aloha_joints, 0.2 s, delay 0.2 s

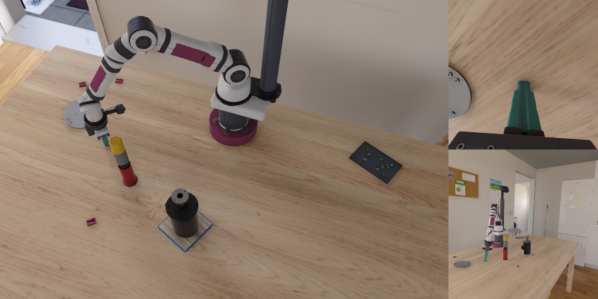R joints 55 49 94 -26 41 -10, 223 -386 14, -11 -11 -99, 67 72 -16, 0. Camera 844 283 1118, -54 -20 -82, -34 94 -1
[0.962, 0.862, 1.648, -0.461, 0.716, -0.173, 0.00]

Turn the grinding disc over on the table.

[0.957, 0.926, 1.502, -0.456, 0.865, 0.052, 0.00]
